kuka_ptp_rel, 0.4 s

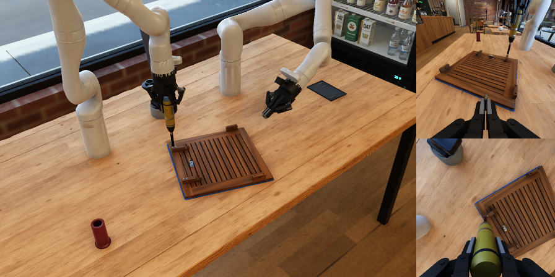R joints 19 5 -28 121 2 53 -100, 262 -123 973, 0 2 -100, 79 61 2, 33. L joints -64 73 -62 117 4 38 103, 400 227 864, -3 -87 -49, -100 1 4, 2. Camera 1337 -752 1770, -64 47 -61, 62 79 -4

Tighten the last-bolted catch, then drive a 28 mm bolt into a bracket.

R: PTP_REL {A1 0.21, A2 0.61, A3 0.02, A4 0.92, A5 0.40, A6 -1.46, A7 -0.45}
R: GRIP(23.0)
L: GRIP(0.0)
